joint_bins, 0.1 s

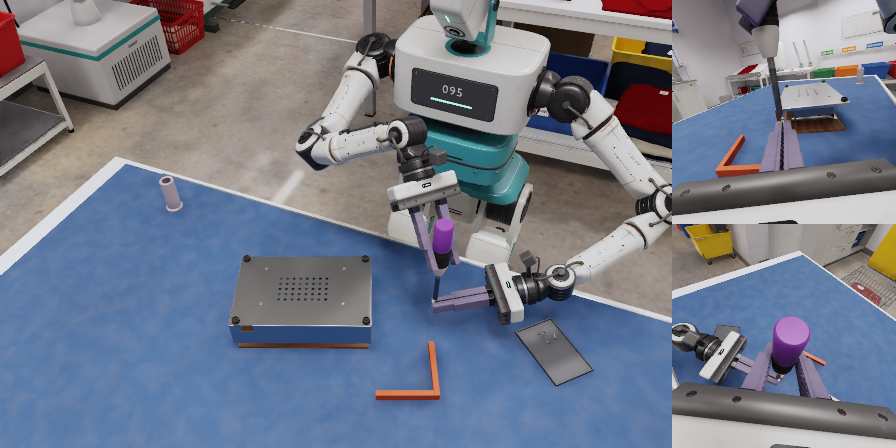R joints 71 4 -56 95 49 -83 26, 529 140 264, 46 53 -71, 76 -65 0, 36. L joints 17 57 -41 103 -33 23 -97, 515 135 109, 55 -82 -14, -83 -55 0, 2. Torso joints 316. Base. Camera 1268 360 1111, -61 -38 -70, -49 87 -5

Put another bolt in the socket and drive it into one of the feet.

128 128 128 128 128 128 128 1 128 128 128 128 128 128 128 0 128 128 128 128
